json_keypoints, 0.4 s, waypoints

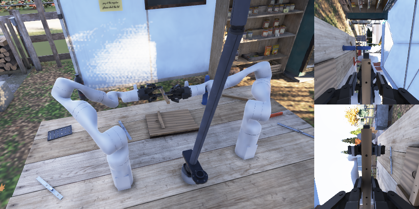R 468 -20 952, -1 100 0, 0 0 -100, 18. L 535 20 953, 1 -100 1, 0 1 100, 44. Camera -545 268 1596, 81 -17 -56, -24 -97 -5
{"right": {"points": [468.5, -139.9, 951.9, 467.9, -19.9, 970.7, 467.9, -19.9, 933.2]}, "left": {"points": [534.3, 139.9, 952.1, 534.8, 20.1, 985.1, 535.0, 19.7, 920.6]}}

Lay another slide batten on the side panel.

{"right": {"points": [468.5, -139.9, 952.2, 467.9, -19.9, 962.4, 467.9, -19.9, 942.4]}, "left": {"points": [534.4, 144.5, 952.1, 535.0, 24.7, 984.6, 535.2, 24.4, 920.6]}}
